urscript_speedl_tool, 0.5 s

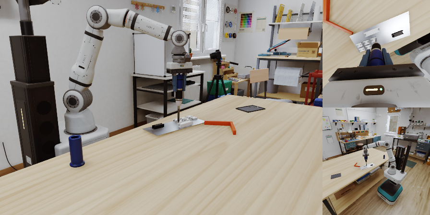R 83 207 1137, 0 100 0, -92 0 -39, 33. Base. Camera 1147, 0 25 97, 100 0 0

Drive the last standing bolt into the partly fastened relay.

speedl(in_tool([-0.002, -0.001, 0.006, 0.00, 0.00, 0.00]), a=5)
rq_move(254)
set_base([0.000, 0.000, 0.000])
